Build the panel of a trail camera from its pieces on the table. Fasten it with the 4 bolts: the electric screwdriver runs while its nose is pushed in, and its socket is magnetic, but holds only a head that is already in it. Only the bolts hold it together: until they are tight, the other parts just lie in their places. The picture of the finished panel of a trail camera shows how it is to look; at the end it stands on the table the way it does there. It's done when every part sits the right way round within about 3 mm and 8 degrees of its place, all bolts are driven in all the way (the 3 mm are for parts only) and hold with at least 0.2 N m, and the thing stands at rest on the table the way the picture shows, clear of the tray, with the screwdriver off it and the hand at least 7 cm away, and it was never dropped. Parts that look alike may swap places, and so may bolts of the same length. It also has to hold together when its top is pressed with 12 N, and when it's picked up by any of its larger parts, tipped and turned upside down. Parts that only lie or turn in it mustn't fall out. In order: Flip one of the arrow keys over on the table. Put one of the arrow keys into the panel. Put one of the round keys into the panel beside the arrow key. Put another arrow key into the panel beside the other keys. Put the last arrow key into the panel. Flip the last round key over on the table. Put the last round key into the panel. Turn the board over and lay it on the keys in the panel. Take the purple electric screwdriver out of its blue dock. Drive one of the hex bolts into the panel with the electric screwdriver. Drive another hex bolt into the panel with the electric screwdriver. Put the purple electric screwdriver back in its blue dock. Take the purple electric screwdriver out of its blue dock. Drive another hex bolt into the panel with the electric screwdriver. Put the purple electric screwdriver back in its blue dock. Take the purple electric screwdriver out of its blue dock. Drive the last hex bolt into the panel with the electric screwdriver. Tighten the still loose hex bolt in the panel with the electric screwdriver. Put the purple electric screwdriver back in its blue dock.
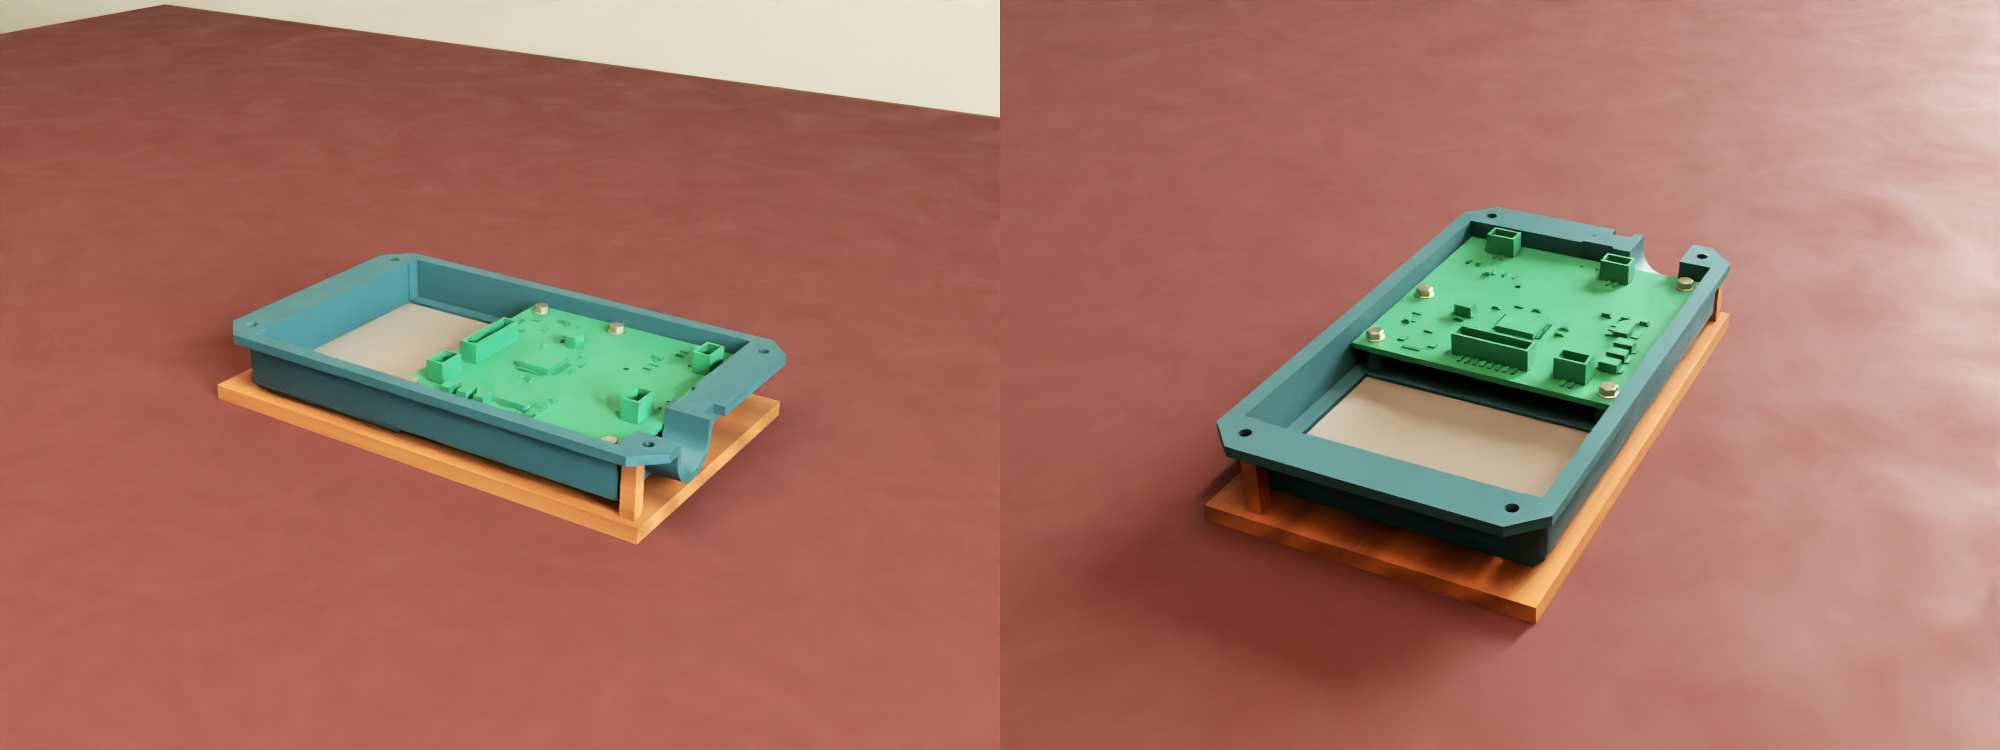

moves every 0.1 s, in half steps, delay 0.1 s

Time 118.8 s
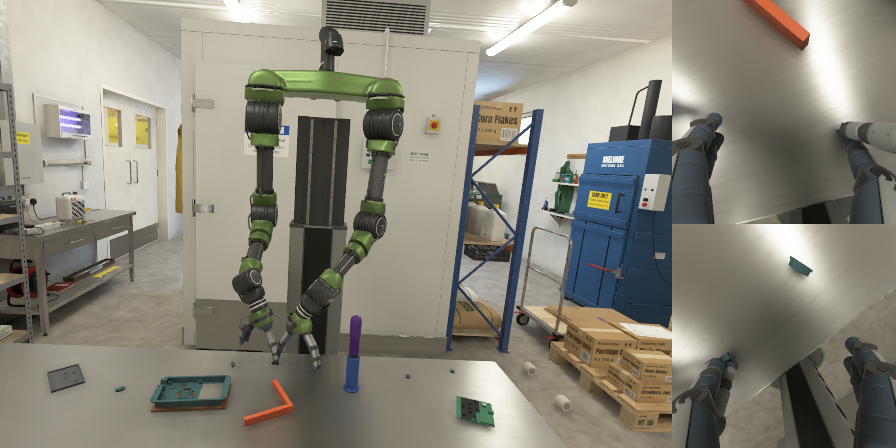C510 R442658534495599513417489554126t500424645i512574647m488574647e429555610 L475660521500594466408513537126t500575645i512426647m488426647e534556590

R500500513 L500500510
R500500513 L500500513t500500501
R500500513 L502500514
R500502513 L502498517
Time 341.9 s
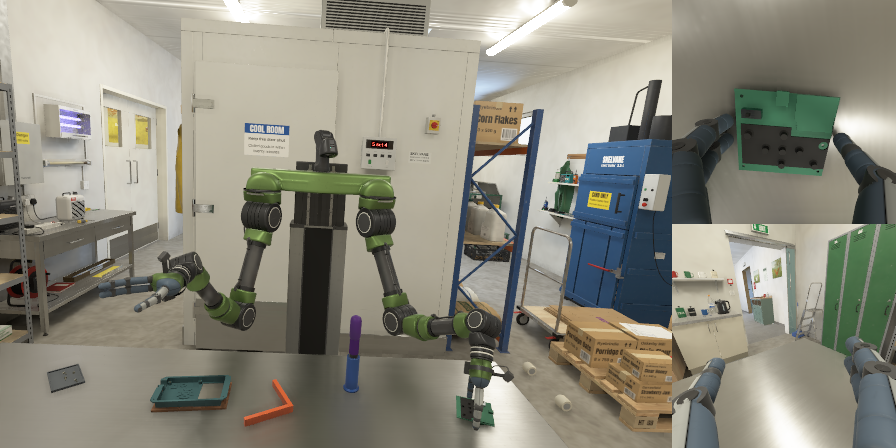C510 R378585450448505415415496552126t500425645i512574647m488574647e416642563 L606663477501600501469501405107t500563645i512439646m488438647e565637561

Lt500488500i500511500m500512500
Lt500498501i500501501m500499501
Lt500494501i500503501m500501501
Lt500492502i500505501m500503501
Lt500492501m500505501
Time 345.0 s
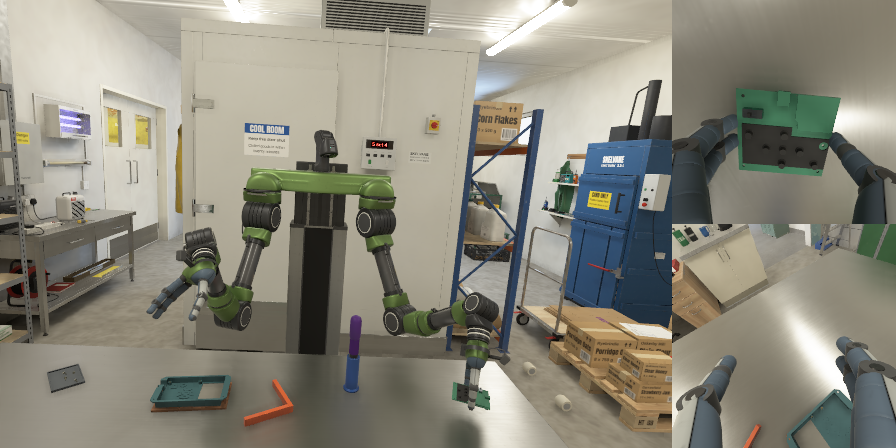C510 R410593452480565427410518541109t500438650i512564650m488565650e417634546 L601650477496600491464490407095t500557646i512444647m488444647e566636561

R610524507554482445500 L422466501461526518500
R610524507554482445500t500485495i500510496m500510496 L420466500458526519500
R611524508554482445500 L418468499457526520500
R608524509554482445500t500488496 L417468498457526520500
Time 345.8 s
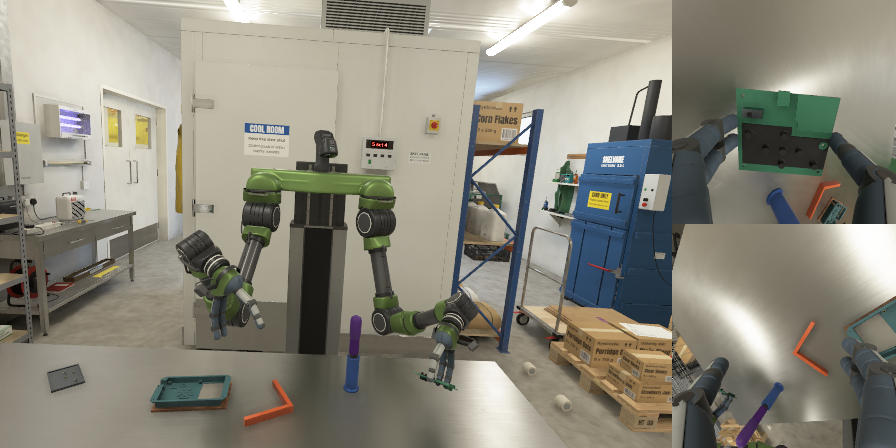C510 R447602456540590480422544543124t500429646i512570647m488570647e420624532 L574640475470583453447444436095t500557646i512444647m488444647e557643574

R611532508551482446500 L421470496458526519500
R611534508551482446500 L421472496457526520500
R610536510551482446500 L420472497457528520500
R610536510554484445500t500501500i500499500m500499500 L421470496457526520500
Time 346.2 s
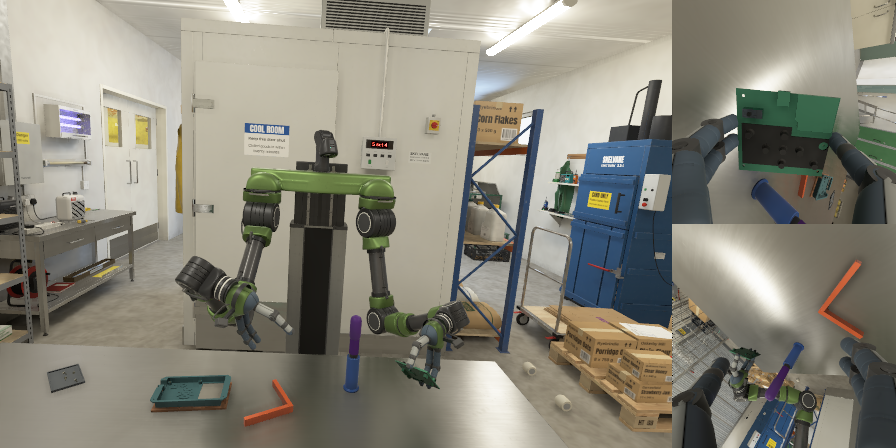C510 R466607457565575511432553550121t500430646i512569647m488569647e423624531 L561635473454566441446426459095t500557646i512444647m488444647e553645579

R611536508554484445500t500503501i500498501m500498501 L420470497457526520500
R612536507554484445500t500507502i500495501m500495501 L420470497458526519500
R610534507552484447500t500511503i500492502m500492502 L420470497457526518500
R608534506551484448500t500512502i500491502m500491502 L420470497457526518500
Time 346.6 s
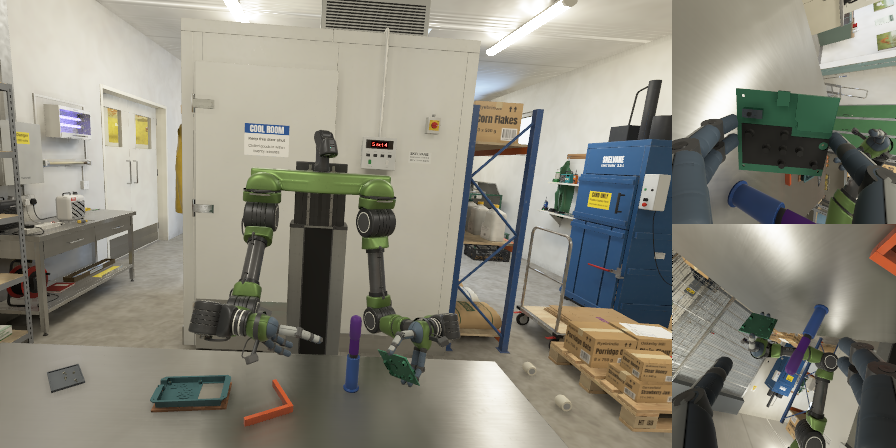C510 R485613459581545537442555561114t500435647i512565648m488566648e429625532 L548630472439546435450414486095t500557646i512444647m488444647e550646582

R598530506545486454500t500495498i500503499m500503499 L418470496457528520500
R585526506537488460500 L418472496457528520500
R564518508529492472500m500506498 L419472495458526519500
R545512506520494480500 L422472494460524517500
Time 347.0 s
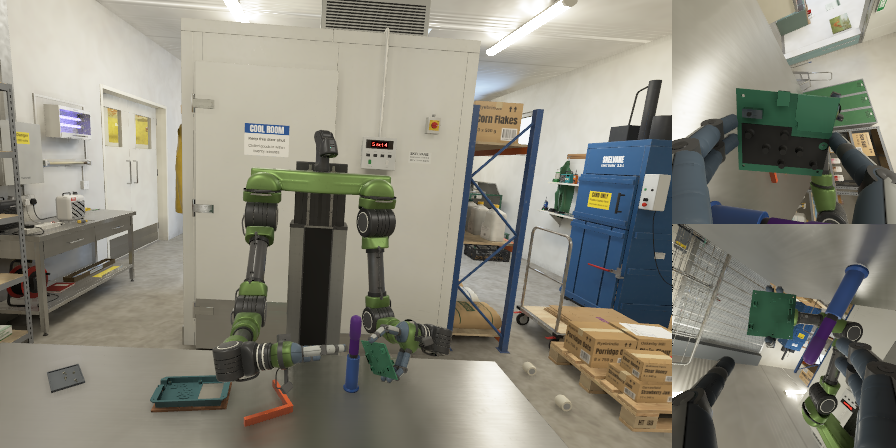C510 R501617460585512551450551570114t500434646i512565647m488565648e435623530 L534625471426523437460410515095t500557646i512444647m488444647e548646581

R526506505511498488500 L432474494465522516500
L442476494469520514500
R503500502 L458482496477514510500
L471488498485510506500
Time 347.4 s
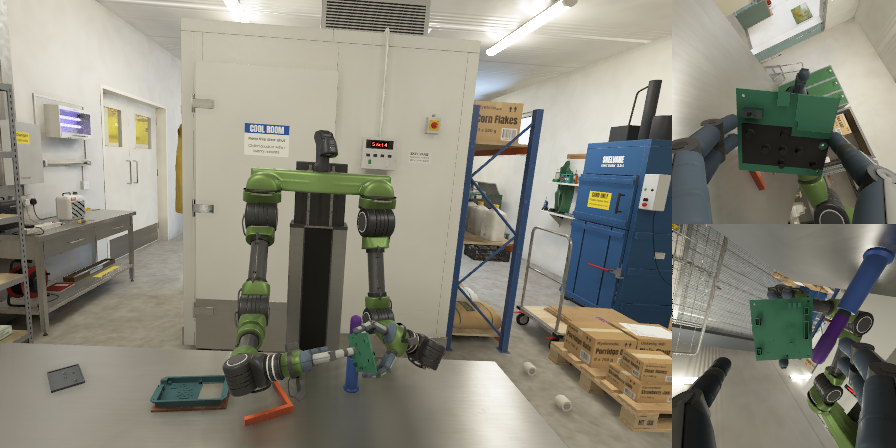C510 R506618461585502553453550573118t500432646i512567647m488567647e438623530 L523621470417504444470412537095t500557646i512444647m488444647e547645577

R498498503500500500500
L492496501496502502500
hold
hold
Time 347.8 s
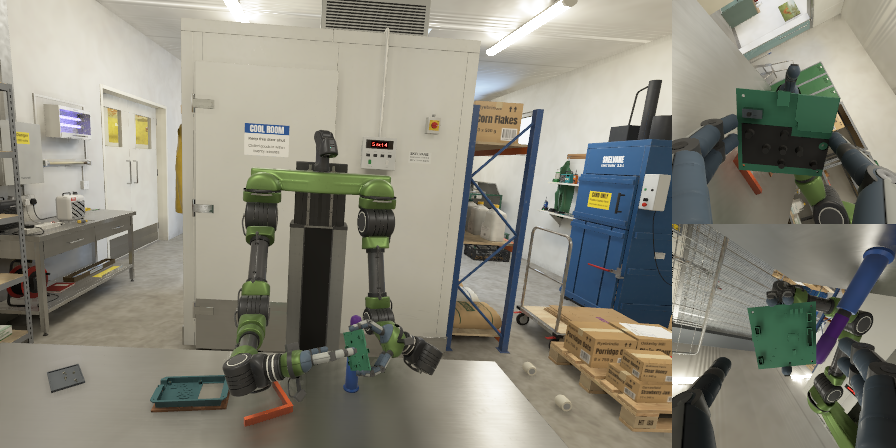C510 R506618461585502553453550573118t500432646i512567647m488567647e438623530 L520620470415500447474413542095t500557646i512444647m488444647e547645574

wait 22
Li500507500
hold
Lm500506501
hold
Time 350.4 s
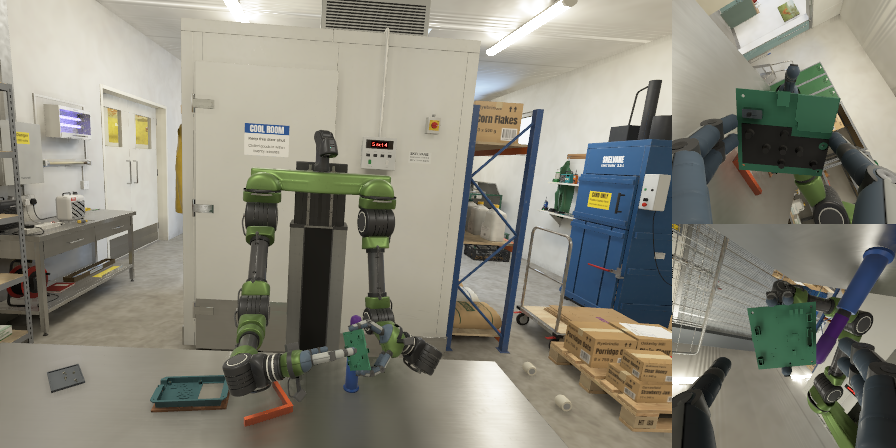C510 R505618461585502553453550573118t500432646i512567647m488567647e438623530 L520620470416500446474413542095t500557646i512444646m488444647e547645574

hold
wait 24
R500498503
R505498506
R512498511t500501500i500499500m500499500
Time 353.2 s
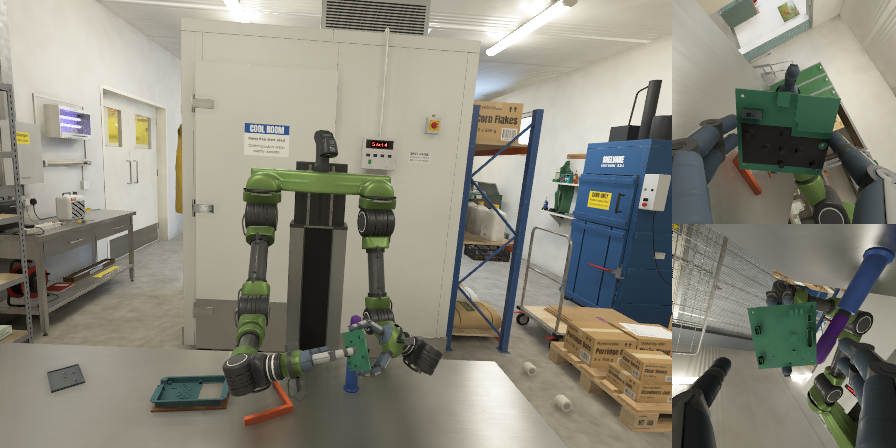C510 R506618461585502553453550573118t500432646i512567647m488567647e438623530 L520620470416500446474413542095t500557646i512444646m488444647e547645574

R524500518500498500500t500504501m500498501
R536502525t500509502i500494501m500494501
R544502528500496500500t500516503i500489502m500488502
R546500532t500519502i500486502m500485502
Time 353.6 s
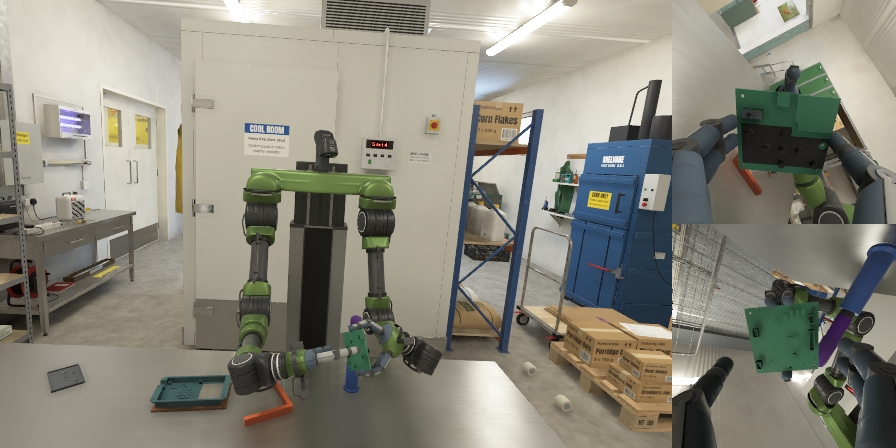C510 R509618463584502554452550573112t500436646i512565647m488565647e440624531 L520620470416500446474413542095t500557646i512444646m488444647e547645574

R541498528t500515500i500488501m500488501
R532498524t500489497i500506498m500507498
R521498518t500483497
R513500512t500482497i500512497m500512497
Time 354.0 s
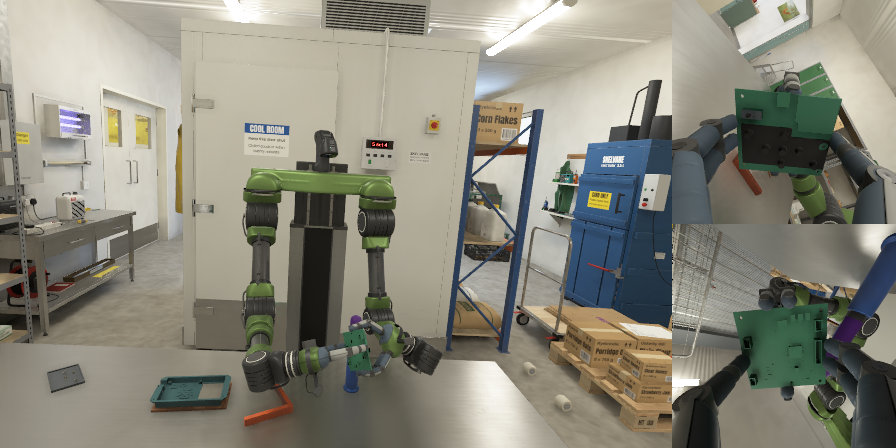C510 R516618467584503555451550572084t500451648i512553649m488553649e442626534 L520619470416500446474413542095t500556646i512444646m488444647e547645574

Ri500505499 Li500508501
Rt500498500m500502500
Rt500501500
Ri500499500
Rt500501500m500499500
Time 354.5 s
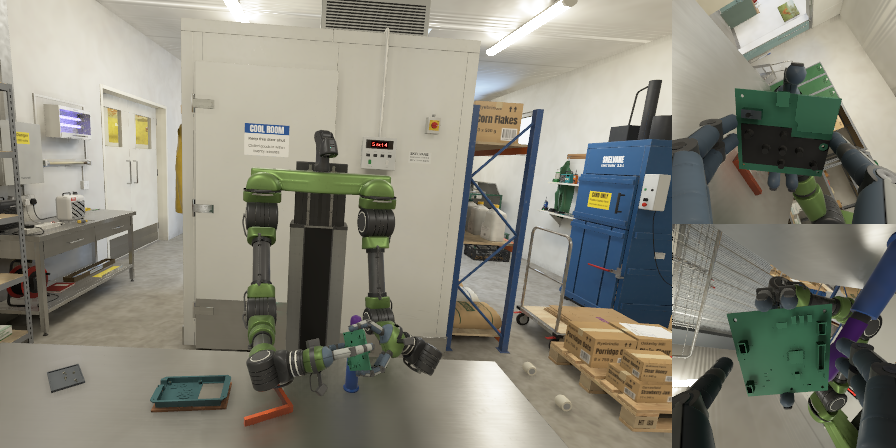C510 R518619469584502555451549572111t500436645i512564647m488564647e443627535 L520620470416500446474413542095t500556646i512444646m488444647e547645574

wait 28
Rt500504500i500496500m500497500
Rt500513500i500488500m500488500
Rt500513500i500488500m500488500
Rt500507500i500495500m500494500
Rm500499501
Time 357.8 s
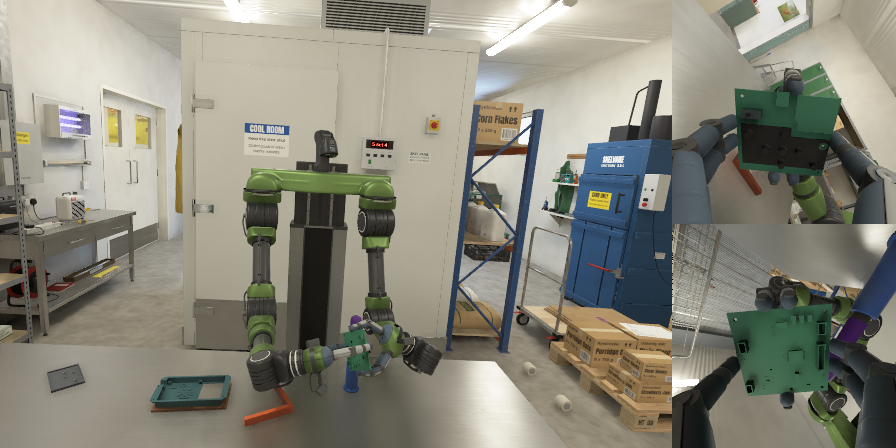C510 R517619469584502555451550572094t500444645i512555646m488555647e443627535 L520620470416500446474413542095t500556646i512444646m488444647e547645574

Rt500506501i500495501m500497501
Rt500507501i500494501m500495501
Rt500509501i500491501m500493500
Rm500493500
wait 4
Li500509501
hold
hold
hold
Lt500495501i500506501m500504501
Lt500498500i500502500m500501500
Lt500501500i500499500m500499500
Lt500502500i500498500m500498500
Lt500503500i500497500m500497500
Li500498500m500498500
Lt500505500i500495500m500496500
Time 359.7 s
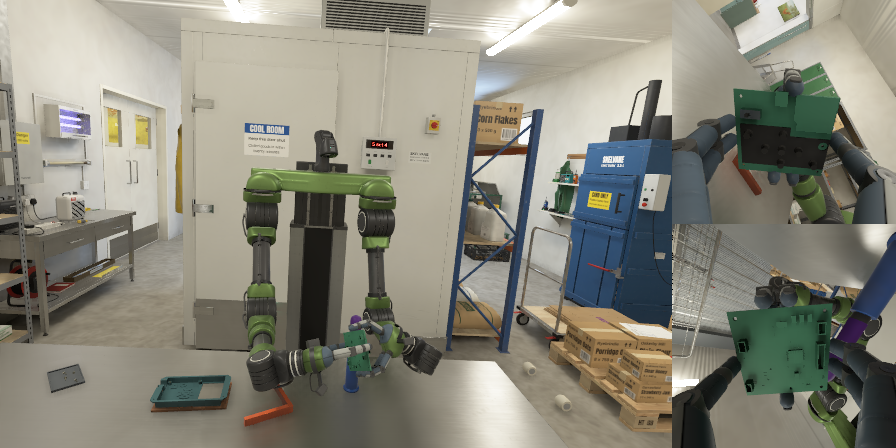C510 R517619469584502555451550572092t500445645i512554647m488554647e443627535 L520620470416500446474413542100t500558646i512441646m488441647e547645574

Lt500506500m500496500
hold
hold
L500500503t500502500i500498500m500498500
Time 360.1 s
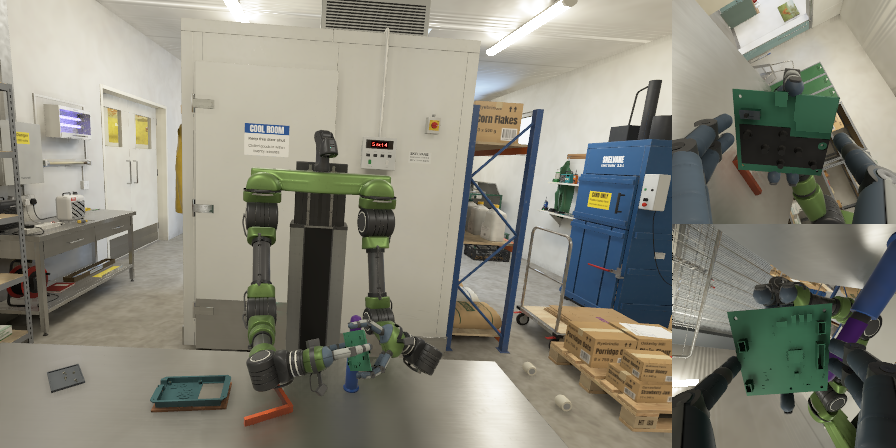C510 R517619469584502555451549572092t500445645i512554647m488554647e443627535 L520620470416500446474413542111t500565645i512436646m488437647e547645574

L504500505t500501500
L511500508t500501500i500498500m500498499
L526498519t500501500
L540498527i500499500m500498500
L552498534t500501500
